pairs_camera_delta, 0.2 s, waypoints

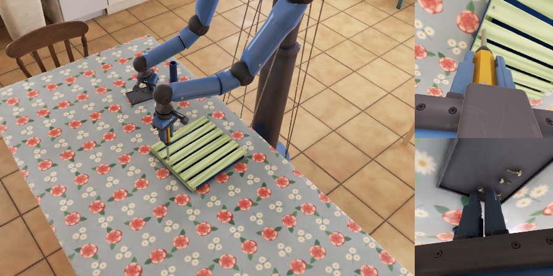R -282 -258 2115, 11 37 92, -93 -28 22, 10. L -164 -6 1653, -2 67 74, 60 -58 55, 29. Base. Camera 1414, 2 -68 -74

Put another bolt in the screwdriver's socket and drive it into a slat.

R: position x=+0 y=+3 z=+4 rotation rx=+0.0 ry=+0.0 rz=+0.0 grip=-10 | L: position x=+1 y=+2 z=+4 rotation rx=-0.4 ry=-0.1 rz=-0.1 grip=-28 | base forward=+0 left=+0 turn_left=+0.0
